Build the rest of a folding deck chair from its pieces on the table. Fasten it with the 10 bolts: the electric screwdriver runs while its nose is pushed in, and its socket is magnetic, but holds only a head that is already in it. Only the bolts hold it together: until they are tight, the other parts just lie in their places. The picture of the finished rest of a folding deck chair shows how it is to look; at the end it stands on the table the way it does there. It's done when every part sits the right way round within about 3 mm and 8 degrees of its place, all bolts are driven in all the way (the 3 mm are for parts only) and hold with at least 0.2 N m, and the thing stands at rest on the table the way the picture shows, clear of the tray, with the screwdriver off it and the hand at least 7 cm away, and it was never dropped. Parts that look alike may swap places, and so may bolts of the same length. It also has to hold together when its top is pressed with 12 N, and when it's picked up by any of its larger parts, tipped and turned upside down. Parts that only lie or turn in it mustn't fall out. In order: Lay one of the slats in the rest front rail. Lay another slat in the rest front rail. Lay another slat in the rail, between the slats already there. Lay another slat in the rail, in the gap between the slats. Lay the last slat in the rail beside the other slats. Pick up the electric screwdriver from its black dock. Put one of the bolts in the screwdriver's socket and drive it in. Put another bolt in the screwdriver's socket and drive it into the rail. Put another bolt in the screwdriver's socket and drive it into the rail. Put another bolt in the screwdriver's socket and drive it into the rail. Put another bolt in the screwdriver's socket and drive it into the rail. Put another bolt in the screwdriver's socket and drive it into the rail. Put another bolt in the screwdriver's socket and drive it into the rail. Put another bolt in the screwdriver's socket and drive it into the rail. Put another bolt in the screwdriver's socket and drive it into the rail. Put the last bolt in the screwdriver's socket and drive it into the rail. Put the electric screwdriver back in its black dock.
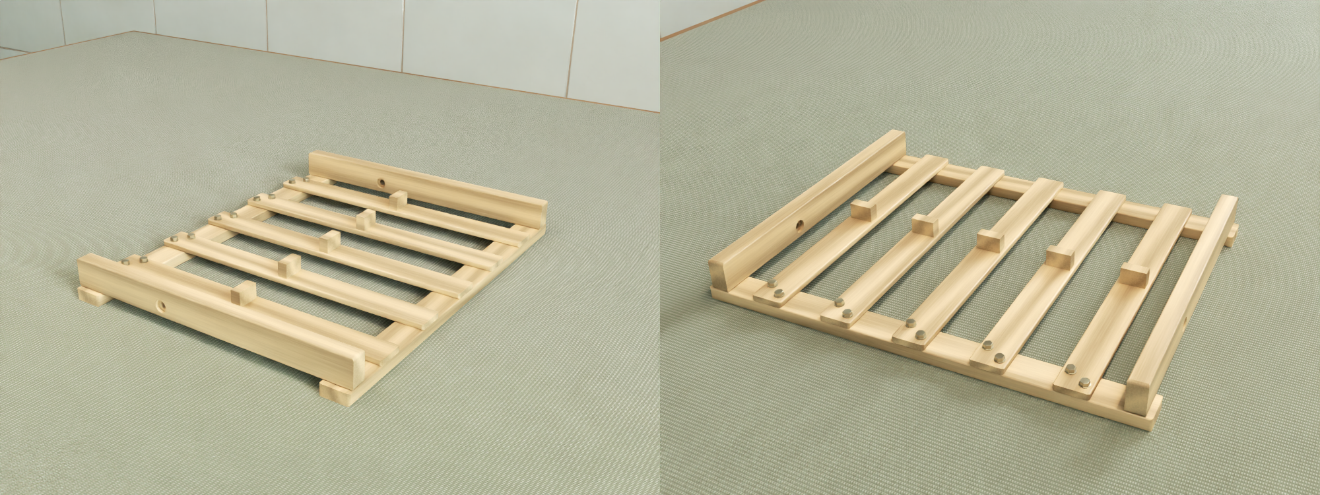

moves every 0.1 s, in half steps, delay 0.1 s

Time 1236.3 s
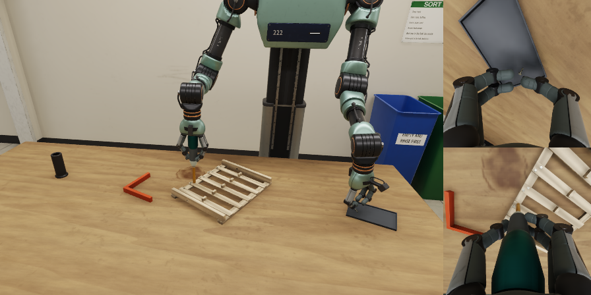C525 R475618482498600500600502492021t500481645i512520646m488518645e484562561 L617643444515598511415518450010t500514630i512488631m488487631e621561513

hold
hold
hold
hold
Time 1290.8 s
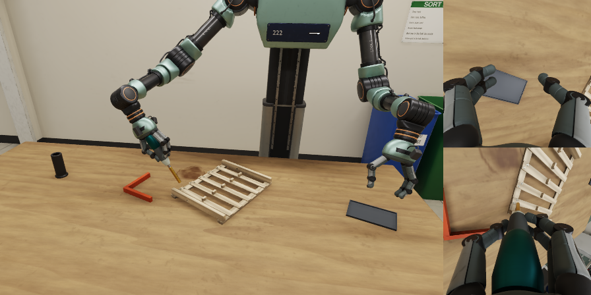C525 R447614475549586485583449479021t500480645i512520646m488517646e459544550 L623615426471591471405475518071t500544644i512457645m488457645e648564524

hold
hold
hold
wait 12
B500494500
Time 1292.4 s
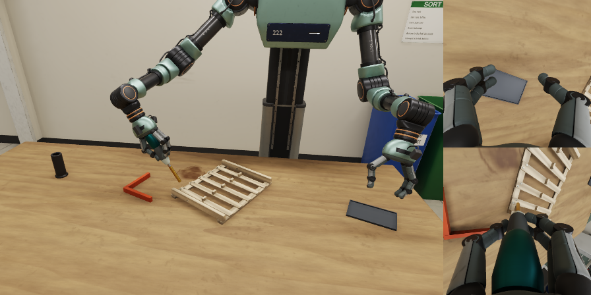C525 R447614475549586485583449479021t500480645i512520646m488517646e458544550 L623615426471591471405475518071t500544644i512457645m488457645e648564524

B500484500
B500470500
B500458500
B501447500
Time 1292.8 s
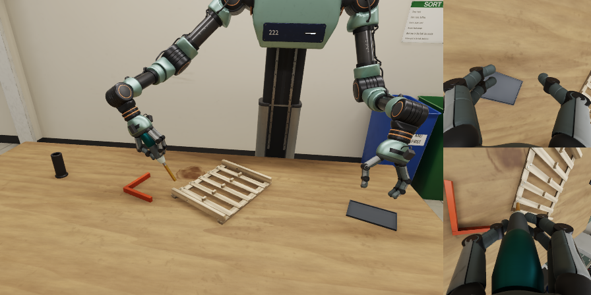C525 R441613476548586486584450479021t500480645i512520646m488517646e453544551 L617616427470591471405474518071t500544644i512457645m488457645e643564525

B501439500
B501434500
B500431500
B500434500
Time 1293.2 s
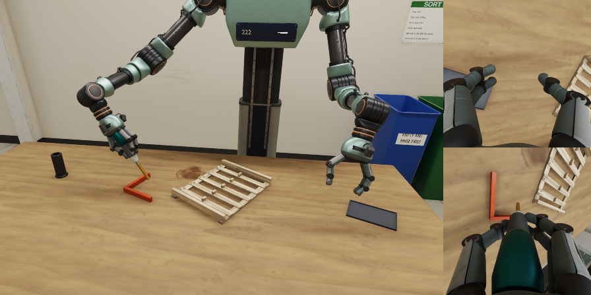C525 R414614479549586485583449479021t500480645i512520646m488517646e429544554 L590616430471591471405475518071t500544644i512457645m488457645e619564528

B500438500
B500443500
B500451500
B501464500
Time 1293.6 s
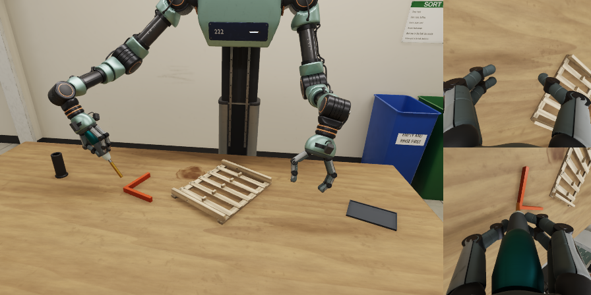C525 R392614482549586485583449479021t500480645i512520646m488517646e403544557 L568615433471591471405475518071t500544644i512457645m488457645e593564531

B501476500
B500489500
hold
hold
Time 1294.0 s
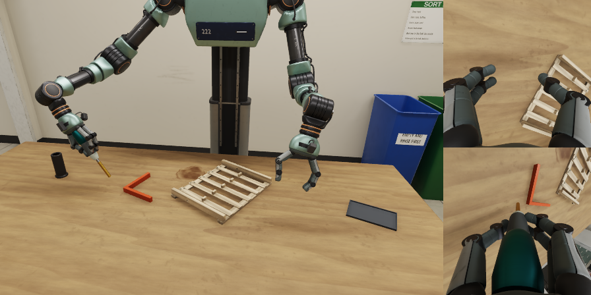C525 R380614483549586485583449479021t500480645i512520646m488517646e392544559 L556615434471591471405476518071t500544644i512457645m488457645e582564532

hold
hold
hold
hold
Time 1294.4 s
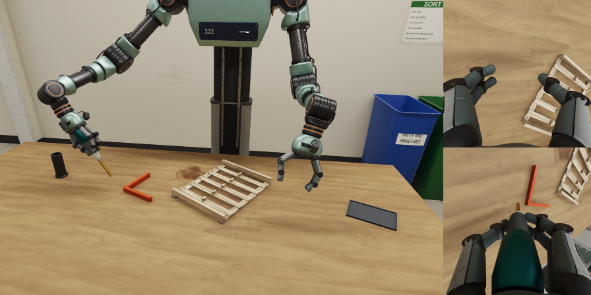C525 R382614483549586485583449479021t500480645i512520646m488517646e392544559 L558616434471591471405475518071t500544644i512457645m488457645e582564532

hold
hold
hold
hold
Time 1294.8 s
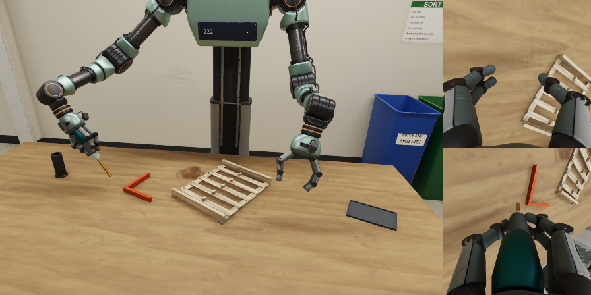C525 R381614483549586485583449479021t500480645i512520646m488517646e392544559 L557615434471591471405475518071t500544644i512457645m488457645e582564532

hold
hold
hold
hold
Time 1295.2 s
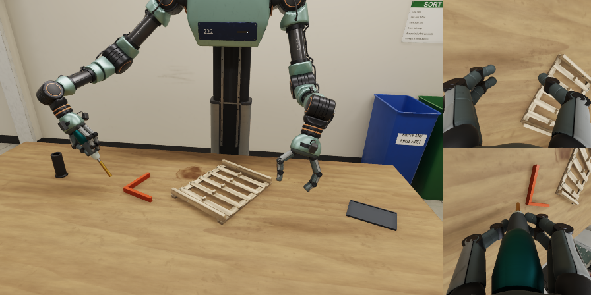C525 R381614483549586485583449479021t500480645i512520646m488517646e392544559 L557615434471591471405475518071t500544644i512457645m488457645e582564532

hold
hold
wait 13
R499492504500500502500
R489488508503502504500
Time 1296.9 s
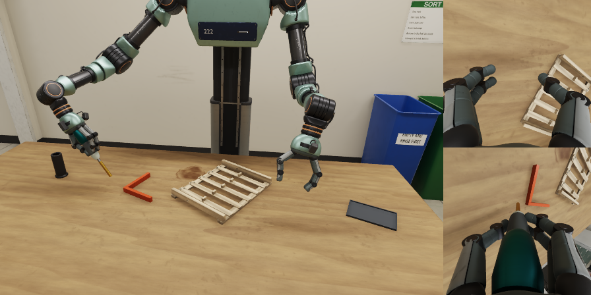C525 R381614483549586485583449479021t500480645i512520646m488517646e392544559 L557616434471591471405475518071t500544644i512457645m488457645e582564532

R474478512506506509500
R458468517508510515500
R445460523509512519500
R433454527512514522500
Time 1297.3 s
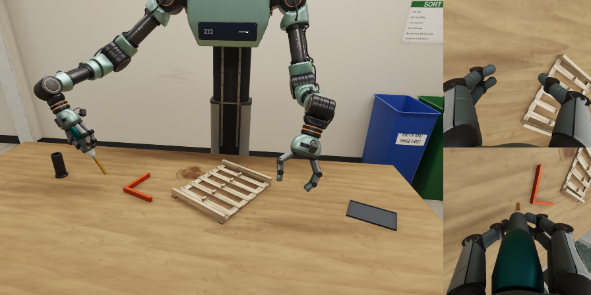C525 R376611485543589487585455474021t500480645i512520646m488517646e389541561 L557616434471591471405475518071t500544644i512457645m488457645e582564532

R426448530514516526500
R426448530514518526500
R426448530513518528500
R422450533511518529500
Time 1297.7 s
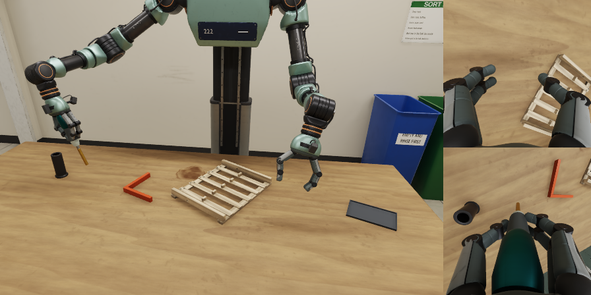C525 R361602490526596491588472461021t500480645i512520646m488517646e383533565 L557615434471591471405475518071t500544644i512457645m488457645e582564532

R426454530510516527500
R430460530508516527500
R441470524508514523500
R458482519505512517500
